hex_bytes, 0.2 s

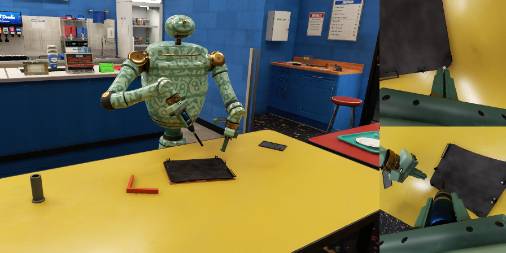R 7 441 1450, 56 83 -4, -53 31 -79, 36. L 193 586 1493, -24 97 -2, 18 6 98, 2. Base. Camera 661, 1 30 95, 100 -3 0

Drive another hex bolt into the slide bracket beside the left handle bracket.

7FD803803800800800FF699567A8457C689B717FFF800800800
